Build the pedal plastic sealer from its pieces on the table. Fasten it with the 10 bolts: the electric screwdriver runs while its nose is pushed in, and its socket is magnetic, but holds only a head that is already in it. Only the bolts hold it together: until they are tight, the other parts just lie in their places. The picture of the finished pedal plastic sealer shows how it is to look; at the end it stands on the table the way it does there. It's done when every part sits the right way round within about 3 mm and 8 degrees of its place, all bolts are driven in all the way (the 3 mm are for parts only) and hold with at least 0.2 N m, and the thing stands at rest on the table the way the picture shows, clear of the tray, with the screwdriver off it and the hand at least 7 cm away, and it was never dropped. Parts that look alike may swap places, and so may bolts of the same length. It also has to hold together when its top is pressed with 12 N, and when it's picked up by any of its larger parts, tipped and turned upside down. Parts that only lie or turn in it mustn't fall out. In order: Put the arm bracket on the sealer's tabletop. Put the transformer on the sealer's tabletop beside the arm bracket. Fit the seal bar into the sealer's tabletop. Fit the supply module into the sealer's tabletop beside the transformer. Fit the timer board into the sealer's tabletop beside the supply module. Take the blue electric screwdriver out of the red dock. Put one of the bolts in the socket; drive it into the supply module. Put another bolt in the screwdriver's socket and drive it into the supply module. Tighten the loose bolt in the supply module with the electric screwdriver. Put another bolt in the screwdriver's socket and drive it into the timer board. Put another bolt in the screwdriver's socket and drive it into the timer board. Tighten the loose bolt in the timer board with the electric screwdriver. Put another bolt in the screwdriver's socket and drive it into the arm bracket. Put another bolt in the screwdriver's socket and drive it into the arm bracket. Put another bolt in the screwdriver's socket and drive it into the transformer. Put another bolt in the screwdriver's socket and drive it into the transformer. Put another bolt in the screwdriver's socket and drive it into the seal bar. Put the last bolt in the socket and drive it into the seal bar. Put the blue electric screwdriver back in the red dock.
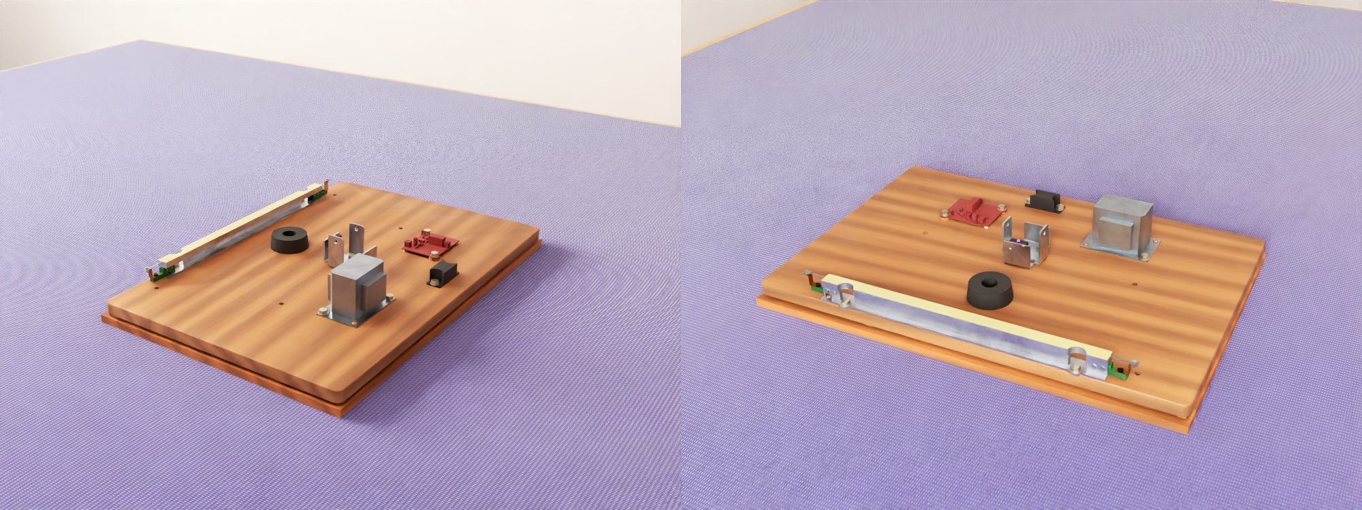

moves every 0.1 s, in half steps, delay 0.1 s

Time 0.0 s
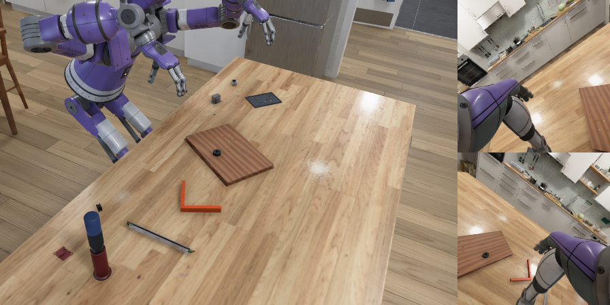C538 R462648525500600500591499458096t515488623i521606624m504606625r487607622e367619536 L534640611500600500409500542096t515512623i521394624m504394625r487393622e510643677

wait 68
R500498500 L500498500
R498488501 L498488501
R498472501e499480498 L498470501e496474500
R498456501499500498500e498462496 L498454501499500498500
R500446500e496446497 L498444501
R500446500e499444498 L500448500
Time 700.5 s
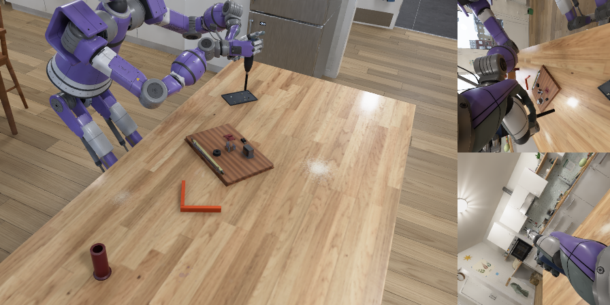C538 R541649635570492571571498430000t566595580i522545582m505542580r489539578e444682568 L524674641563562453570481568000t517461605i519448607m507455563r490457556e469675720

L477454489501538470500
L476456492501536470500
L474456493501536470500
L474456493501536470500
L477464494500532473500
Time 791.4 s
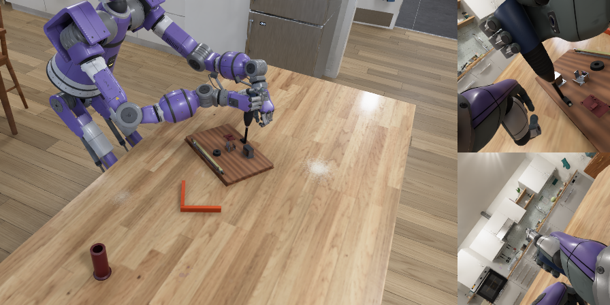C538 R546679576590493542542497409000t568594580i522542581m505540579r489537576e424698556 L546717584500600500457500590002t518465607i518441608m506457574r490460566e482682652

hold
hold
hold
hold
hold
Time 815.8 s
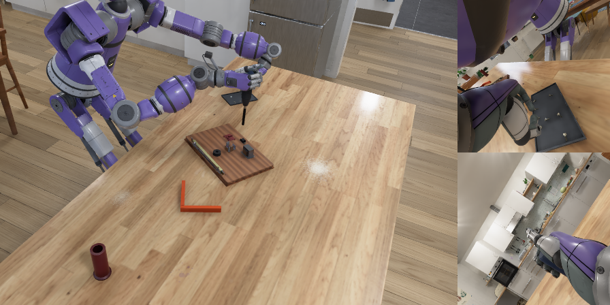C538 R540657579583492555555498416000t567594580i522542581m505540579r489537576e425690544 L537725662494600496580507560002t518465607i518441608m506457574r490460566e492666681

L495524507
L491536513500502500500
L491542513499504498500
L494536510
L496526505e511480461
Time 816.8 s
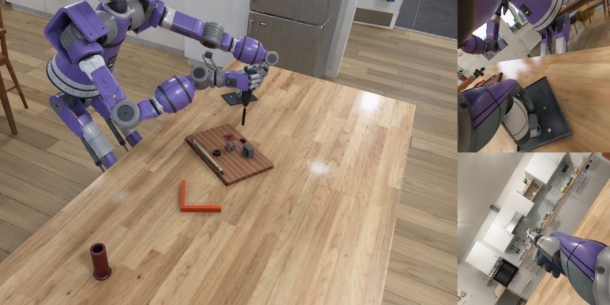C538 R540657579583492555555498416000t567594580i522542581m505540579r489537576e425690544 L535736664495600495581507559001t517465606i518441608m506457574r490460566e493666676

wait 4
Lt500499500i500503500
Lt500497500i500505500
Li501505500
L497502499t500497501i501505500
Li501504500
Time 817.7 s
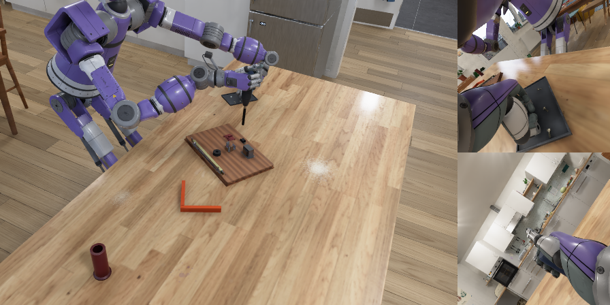C538 R540657579583492555555498416000t567594580i522542581m505540579r489537576e425690544 L535736664495600496581507559000t517462606i519445608m506457574r490460566e493666676

Lt500498500i500503500
L498504501t500497500
Lt500500499i500501499
Lt501498498i501504498m500500498r500500498
Lt501497497i501505497m500500497r500500497
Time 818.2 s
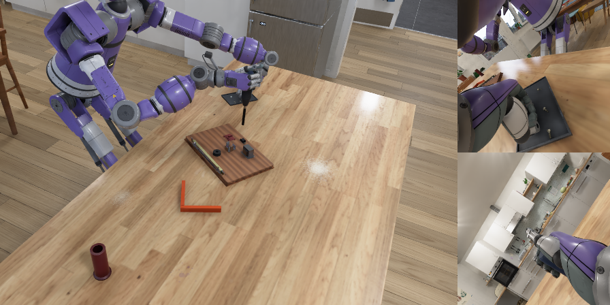C538 R540657579583492555555498416000t567594580i522542581m505540579r489537576e425690544 L535736664495600495581507559000t517461606i519448608m506457574r490460566e492667677

L498502501t501496498m500500497
Lm500500497r500500497
Lm500500497r500500497
Lm500500497
Lm500500497r500500497
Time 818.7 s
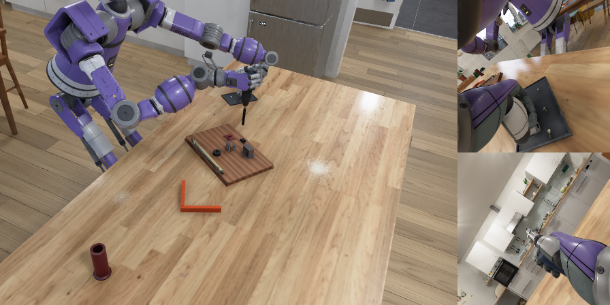C538 R540657579583492555555498416000t567594580i522542581m505540579r489537576e425690544 L535736664495600496581507559000t518461606i519448607m507457569r490459561e492668677

Lm500500497
Lm500500497r500499497
Lm500500497r500499497
hold
Lm500499498r500499498
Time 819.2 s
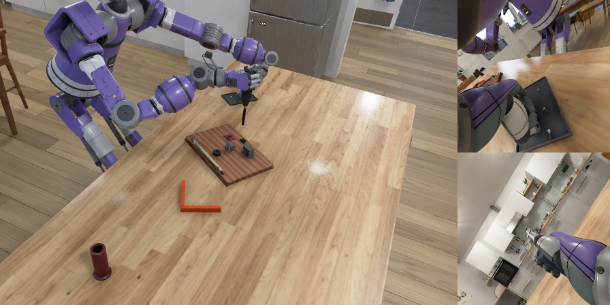C538 R540657579583492555555498416000t567594580i522542581m505540579r489537576e425690544 L535736664495600495581507559000t518461606i519448607m507456564r490458556e492668677

hold
Lm500499499r500498499
Lt500496499
hold
hold
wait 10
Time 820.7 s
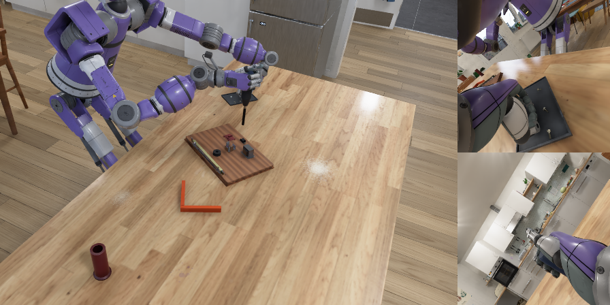C538 R540657579583492555555498416000t567594580i522542581m505540579r489537576e425690544 L535736664495600495581507559000t518461606i519448608m507455563r490456555e492668677

hold
hold
hold
hold
hold
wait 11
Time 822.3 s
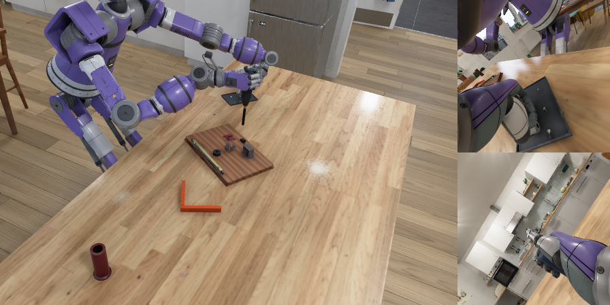C538 R540657579583492555555498416000t567594580i522542581m505540579r489537576e425690544 L535736664495600495581507559000t518461606i519448608m507455563r490456555e492668677

hold
hold
hold
hold
hold
hold
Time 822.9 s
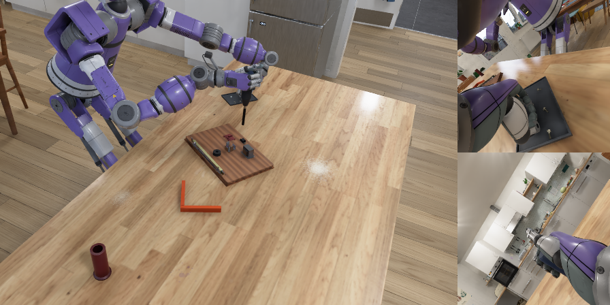C538 R540657579583492555555498416000t567594580i522542581m505540579r489537576e425690544 L535736664495600495581507559000t518461606i519448608m507455563r490456555e492668677

hold
hold
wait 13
R501496506
R501494515499498503500 L500500500
R500490531499496503500 L502496499
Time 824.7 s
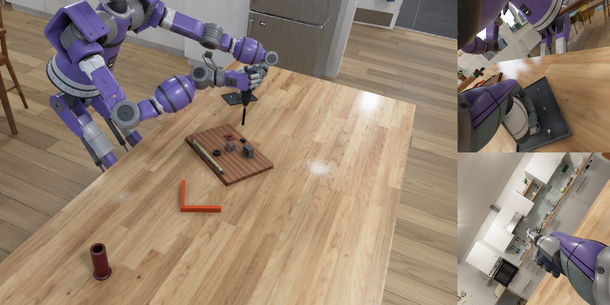C538 R540657580583492555555498416000t567594580i522542581m505540579r489537576e425690545 L535736664495600496581507559000t518461606i519448608m507455563r490456555e492668678

R500488545500494500500 L502492499
R500484561500494500500 L500490500
R500478570498492501500e526492525 L500490500
R499474577498492501500 L501488497497502499500
R501474576498492501500e531486529 L502486495496502497500
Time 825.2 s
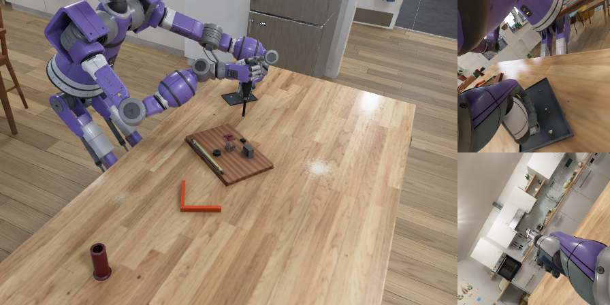C538 R540652594580492559560498420000t567594580i522542581m505540579r489537576e431689551 L535734664495600496581507559000t517461606i519448608m507455563r490456555e491669680

R502480578499492503500 L501486493496502497500
R501484580499490503500e527488536 L500484491494502496500t500497498
R499492581499490503500e525494539 L503482487493504495500
R501494580498492501500e522494543 L503480485492504493500
R503496580500492500500e523490540 L503478483490504494500
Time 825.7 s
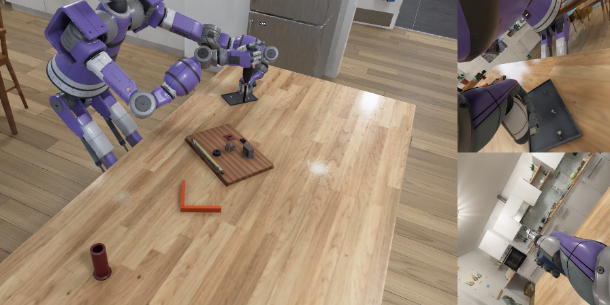C538 R540649614575492565566498424000t567594580i522542581m505540579r489537576e437688562 L536730661498600491583506556000t517461606i519448608m507455563r490456555e489672685

R504496579500492500500e528476528 L503476480487504493500
R504498570498492501500e529470517 L504476478487506491500
R503500559498492501500e526468511 L505474475487506488500
R502502544e519474506 L504472473487506488500e496500518
R499500530e515478503 L504474473486506489500
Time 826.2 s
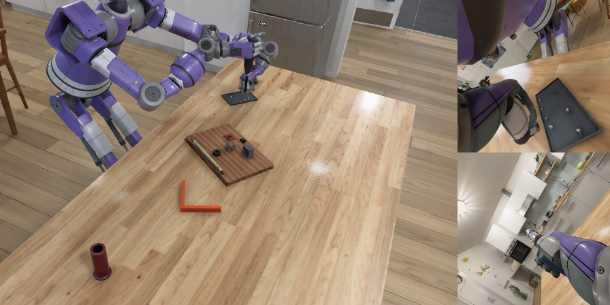C538 R541649633571491570571498429000t567594580i522542581m505540579r489537576e443682567 L538723655506598481586505552000t517461606i519448608m507455563r490456555e488673688

R499498516498498501500 L503472476485506488500
L502470477485506488500e494496523
L502466479485506488500
L501466479485506488500
L499466480486506487500
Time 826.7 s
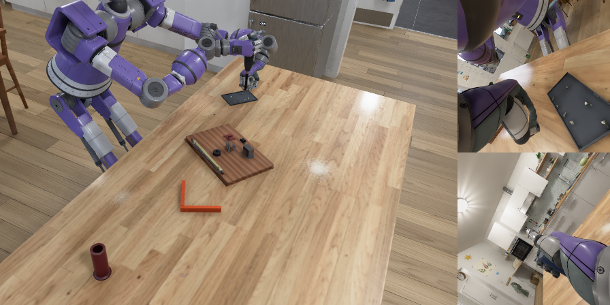C538 R541649636570492571571498430000t567594580i522542581m505540579r489537576e444681568 L539715649515593468589502546000t517461606i519448608m507455563r490456555e487673693

L500464482486506487500
L500462482486506487500
L497460481486506487500
Re504494494 L496460484488506486500
Re506488490 L495458487487506484500
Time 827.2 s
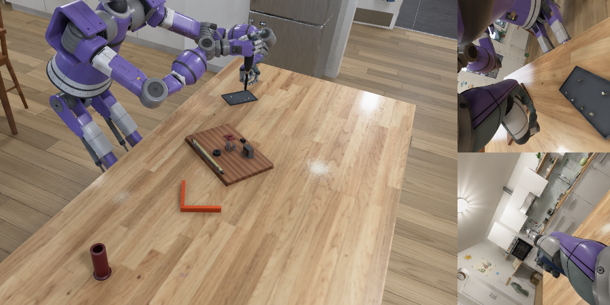C538 R541649635570492571571498430000t567594580i522542581m505540579r489537576e444680567 L539706643524587456591496542000t517461606i519448608m507455563r490456555e485673697

L494458488487506484500
L492456488488506486500
L488458490488506486500
L488458490488506486500
L487458493490506485500
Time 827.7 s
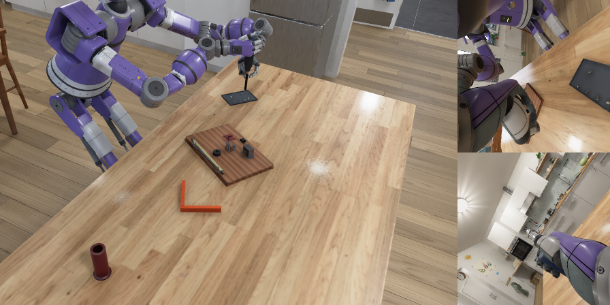C538 R541649635570492571571498430000t567594580i522542581m505540579r489537576e445679566 L537694640533578446592487538000t517461606i519448608m507455563r490456555e483674701

L487460493490508485500
L486456494490508485500
L483454493490506485500e494492519
L481454494490506485500
L480460497490506485500i501505497
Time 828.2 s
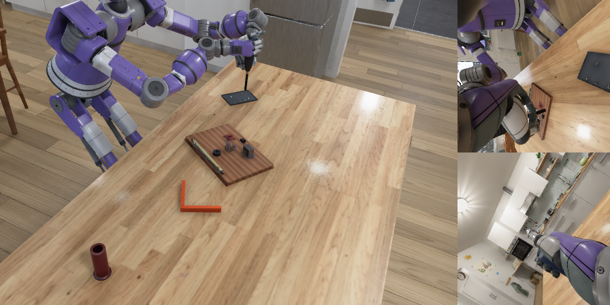C538 R541649635570492571571498430000t567594580i522542581m505540579r489537576e445679566 L534682638540568438591478534000t517461606i519448608m507455563r490456555e481673705

L479462499492506484500
L478460500492506484500
L476460501493506486500
L475464499493506486500
L474464498494506485500
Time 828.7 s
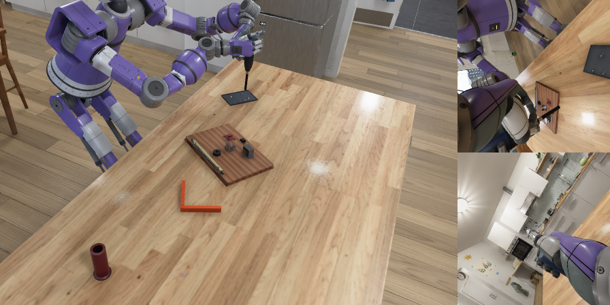C538 R541649635570492571571498430000t567594580i522542581m505540579r489537576e445679566 L528672637545557431589468531000t517461606i519449608m507455563r490456555e479672710

L472464498494506483500
L470462499494506483500
L470464499494508485500
Re504492494 L470466499496508484500
R499498498e506488490 L470468499496506484500
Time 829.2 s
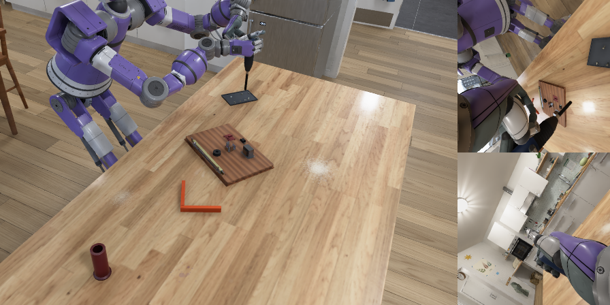C538 R541649635570492571571498430000t567594580i522542581m505540579r489537576e445679566 L521662637548547426585456528000t517461606i519449608m507455563r490456555e477672714

L470470499495506487500
L470472499495506487500
L478480500497504490500
L483486502498504492500
L492492502
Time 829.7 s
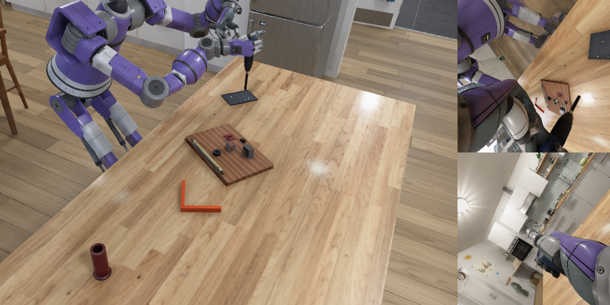C538 R541649635570492571571498430000t567594580i522542581m505540579r489537576e445678565 L514655637550539423581447526000t517461606i519449608m507455563r490456555e475671716

hold
Lt499497499
hold
hold
Lt500497499
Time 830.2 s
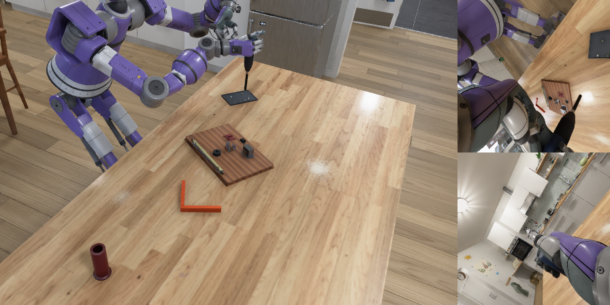C538 R541649635570492571571498430000t567594580i522542581m505540579r489537576e445678565 L514654637550538422580446525000t517461606i519449608m507455563r490456555e475671716

hold
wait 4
Li501505496
hold
hold
hold
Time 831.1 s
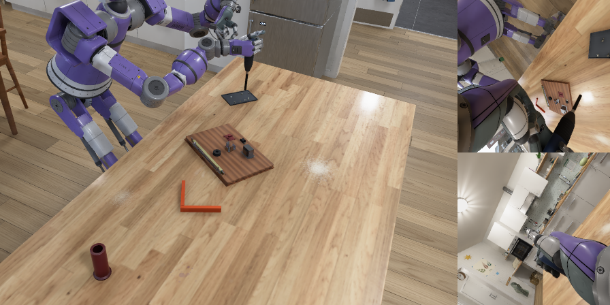C538 R541649635570492571571498430000t567594580i522542581m505540579r489537576e445678565 L514654637550538422580446525000t517461606i519449608m507455563r490456555e475671716

hold
hold
hold
hold
Lt501497499
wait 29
L498504501
L498510501496498502500
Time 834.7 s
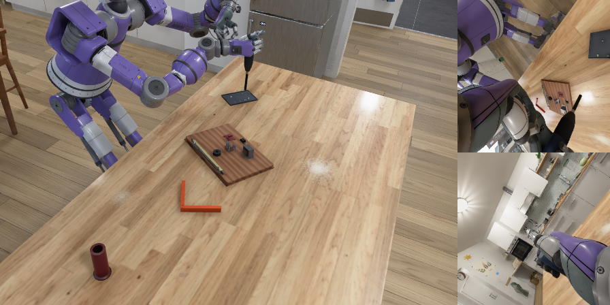C538 R541649635570492571571498430000t567594580i522542581m505540579r489537576e445678565 L514655637550538422581446525000t517461606i519449608m507455563r490456555e475671717

L498520501493496504500
L496532502489496505500
L496538502488496506500
L498540501488494506500
L497538499488494506500
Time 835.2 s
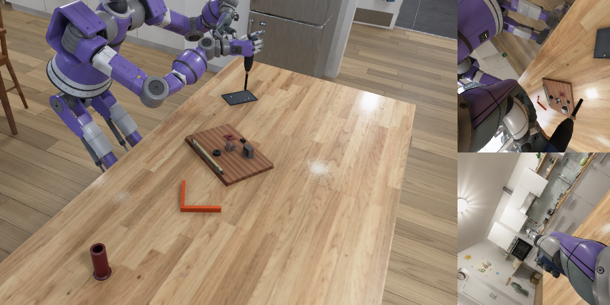C538 R541649635570492571571498430000t567594580i522542581m505540579r489537576e445678565 L513662637551533421582453533000t517461606i519449608m507455563r490456555e468679718

L496540500488494506500
L496542502486496507500
L499542503486494507500
L498544501486494507500
L499542498486494507500
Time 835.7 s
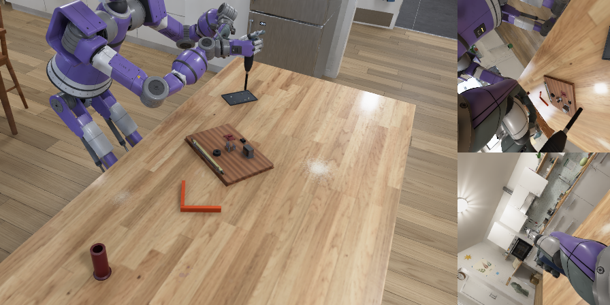C538 R541649635570492571571498430000t567594580i522542581m505540579r489537576e445678565 L513673637553526420582463543000t517461606i519449608m507455563r490456555e458690717

L501542493486494507500
L503540487486494507500
L502540477484494508500
L503538467484494508500
L505536461484494508500
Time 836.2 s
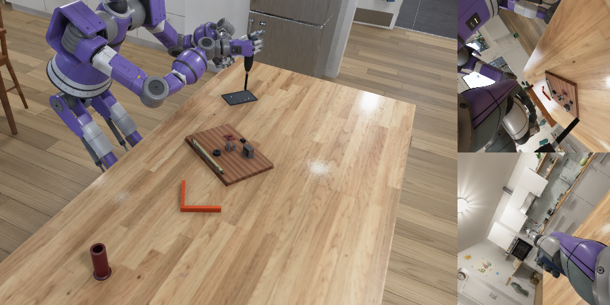C538 R541649635570492571571498430000t567594580i522542581m505540579r489537576e445678565 L513683633556519419582475551000t517461606i519449608m507455563r490456555e451699712

L505532457484492508500
L504528455484492508500
L504528455486494507500
L507526456486494507500
L507524456486494507500
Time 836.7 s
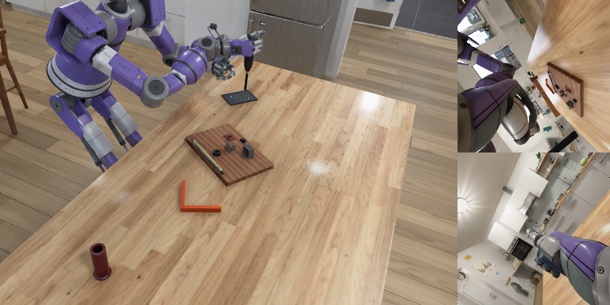C538 R541649635570492571571498430000t567594580i522542581m505540579r489537576e445678565 L515690621559512421580489558000t517461606i519449608m507455563r490456555e446706702

L508524458488494506500
L509526460489496505500
L511524461489496505500
L514520461491496505500
L517516462493496504500
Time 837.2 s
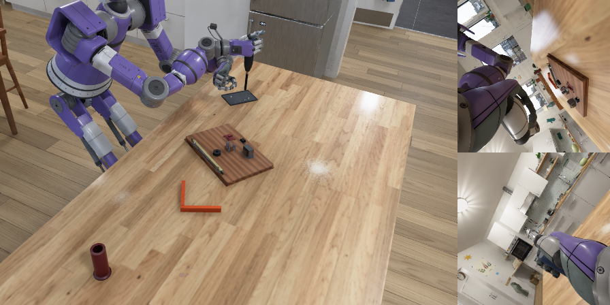C538 R541649635570492571571498430000t567594580i522542581m505540579r489537576e445678565 L518696611562508422578499562000t517461606i519449608m507455563r490456555e445711692

L519514463495498503500
L523514461
L526512462
L528510463
L529510465
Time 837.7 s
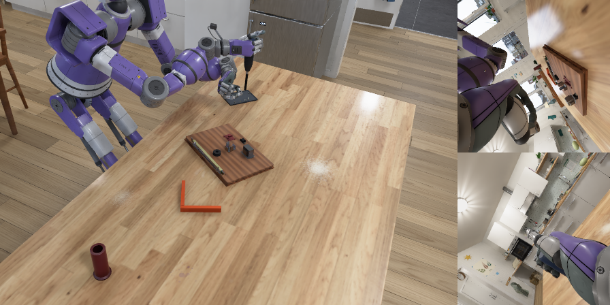C538 R541649635570492571571498430000t567594580i522542581m505540579r489537576e445678565 L524700601562506422578502563000t517461606i519449608m507455563r490456555e450711684

L525508469
L518506477
L511502486
hold
hold
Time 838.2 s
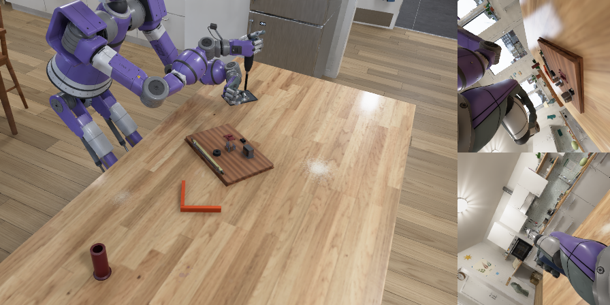C538 R541649635570492571571498430000t567594580i522542581m505540579r489537576e445678565 L528701596563506422578502563000t517461606i519449608m507455563r490456555e454709679

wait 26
L499500503
L495502507501496502500
L489506514501492502500
L479512524501490502500
L468516534502486504500
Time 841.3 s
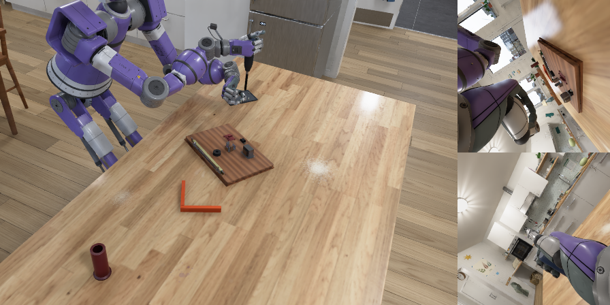C538 R541649635570492571571498430000t567594580i522542581m505540579r489537576e445678565 L526702599566508425575502566000t517461606i519449608m507455563r490456555e450711682

L465516538502484504500
L470516538502484504500
L481514537502482504500
L494514537505482504500
L510510537503482505500
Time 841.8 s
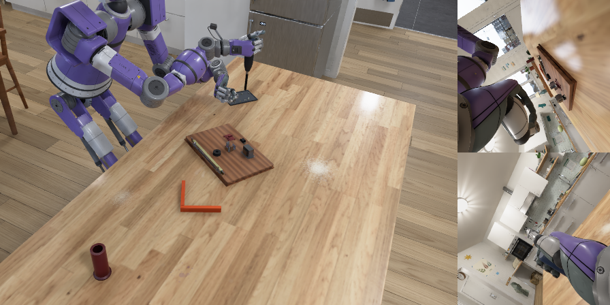C538 R541649635570492571571498430000t567594580i522542581m505540579r489537576e445678565 L521706609576512437564503577000t517461606i519449608m507455563r490456555e437714689

L524508537503480505500
L534506541505478504500
L540504543505478504500
L539502541503478505500
L534498536503480505500
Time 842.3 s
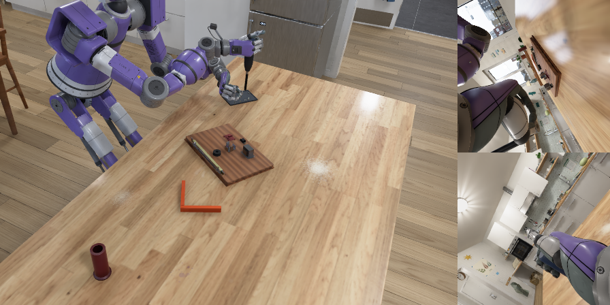C538 R541649635570492571571498430000t567594580i522542581m505540579r489537576e445678565 L530708620586518452548503588000t517461606i519449608m507455563r490456555e436714692

L523492522504488503500
L512486510
L504486503500498500500
L501488502
L500492500
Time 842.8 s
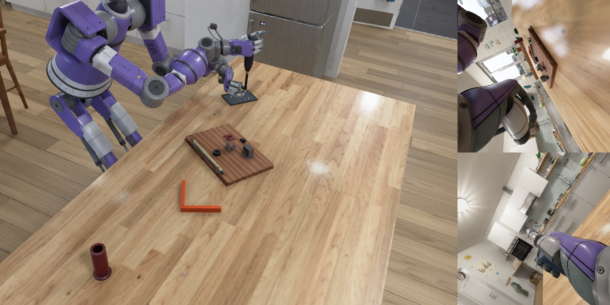C538 R541649635570492571571498430000t567594580i522542581m505540579r489537576e445678565 L533706623588520458543502590000t517461606i519449608m507455563r490456555e437713693

hold
hold
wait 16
L500498500
L500496500
L502494499
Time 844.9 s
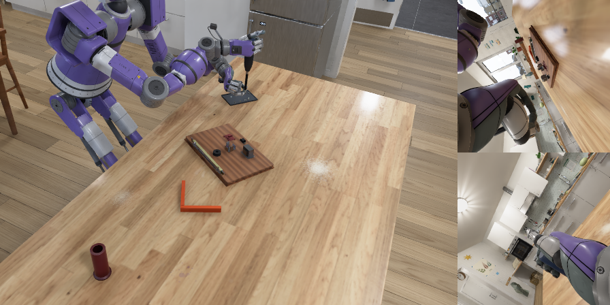C538 R541649635570492571571498430000t567594580i522542581m505540579r489537576e445678565 L533705623588519458543502590000t517461606i519449608m507455563r490456555e437713693

L502494499
L502496499
L500498500
L499498503
hold
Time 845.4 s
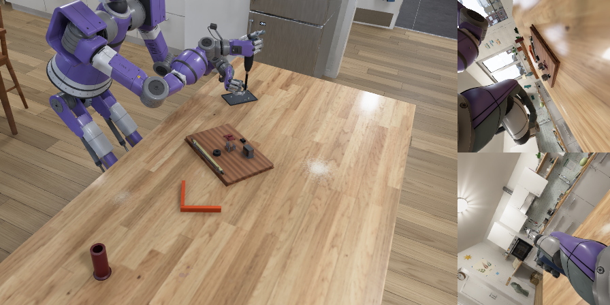C538 R541649635570492571571498430000t567594580i522542581m505540579r489537576e445678565 L534704623588519458543502590000t517461606i519449608m507455563r490456555e438713693

hold
L497500499
L497498499
L497498499
hold
L499500498
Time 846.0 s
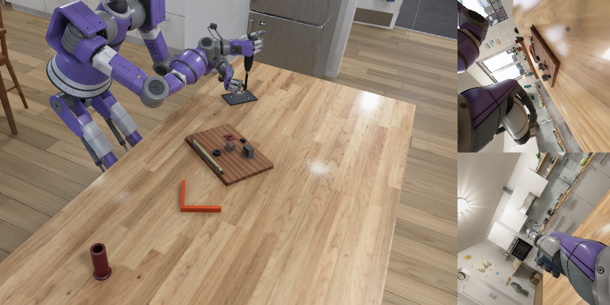C538 R541649635570492571571498430000t567594580i522542581m505540579r489537576e445678565 L533704623588519458543502590000t517461606i519449608m507455563r490456555e438713693

L498498496
hold
L501498497
hold
Lt501497500
